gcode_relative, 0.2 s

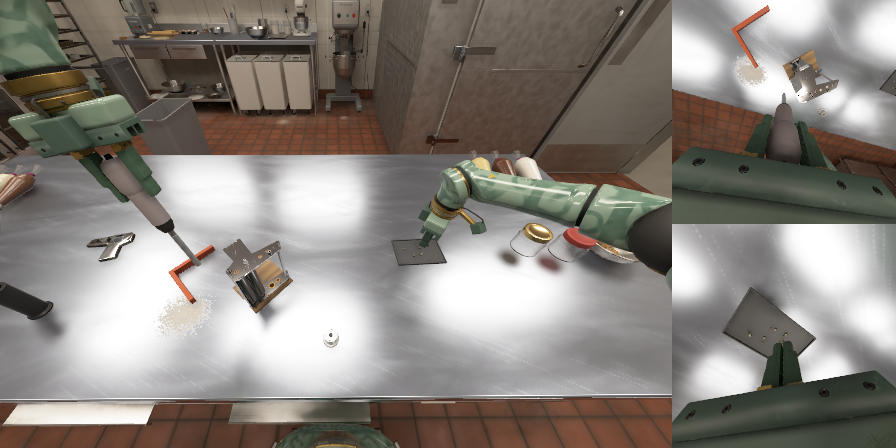R 567 -252 78, 1 9 -100, -82 57 5, 2. L 443 311 358, -12 -16 -98, 17 -98 14, 34. Base. Head 0 46. Camera 163 0 574, 69 0 -72, 0 -100 0

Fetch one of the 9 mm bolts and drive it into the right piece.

T1 G91 G1 X-5.7 Y14.1 Z5.4 A1.5 B-1.2 C7.6 S0.2
T2 G91 G1 X9.9 Y-14.0 Z7.5 A-3.0 B1.4 C-2.6 S24.4
